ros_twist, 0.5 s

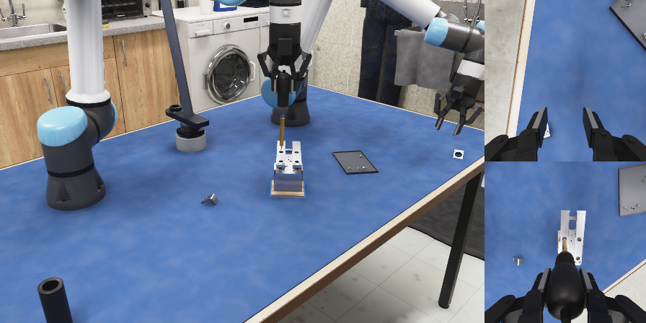R 383 30 286, 0 0 -100, 71 71 1, 35. L 615 505 112, -9 -28 -95, -98 -14 14, 44. Camera 1119 -760 592, -68 59 -44, 67 75 -1

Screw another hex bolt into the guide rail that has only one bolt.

right_twist: {linear: {x: 0.000, y: 0.000, z: 0.000}, angular: {x: 0.00, y: 0.00, z: 0.00}}
right_gripper: {position: 0.025}
left_twist: {linear: {x: 0.034, y: 0.111, z: -0.040}, angular: {x: 0.46, y: -0.11, z: 0.31}}
left_gripper: {position: 0.044}
